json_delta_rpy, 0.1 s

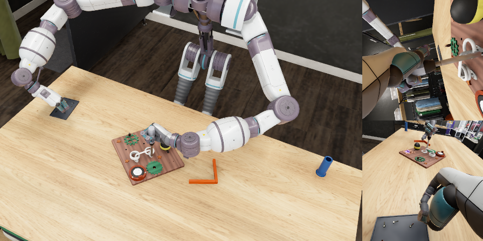R 587 -494 834, -36 13 -93, 25 97 4, 0, tips 24 49 133, 28 65 135, 9 55 84. L 665 -16 914, 59 -74 -32, 74 65 -17, 0, tips 83 -118 98, 31 -42 81, 7 -45 72. Base. Camera 1550 543 2149, -64 -26 -72, -42 90 5

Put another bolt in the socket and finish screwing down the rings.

{"right": {"position": {"x": -3.3, "y": 9.0, "z": 10.9}, "rotation": {"roll": 0.5, "pitch": 3.7, "yaw": -1.4}}}
